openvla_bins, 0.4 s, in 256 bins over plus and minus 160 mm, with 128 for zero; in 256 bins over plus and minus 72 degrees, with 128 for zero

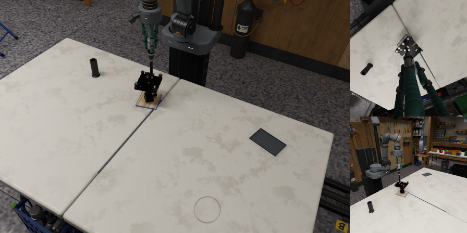R -113 -326 1427, -3 70 71, 95 24 -19, 32. Base. Camera 1098, 4 -71 -71

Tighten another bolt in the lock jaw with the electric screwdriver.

124 130 135 128 128 128 1 128 128 128
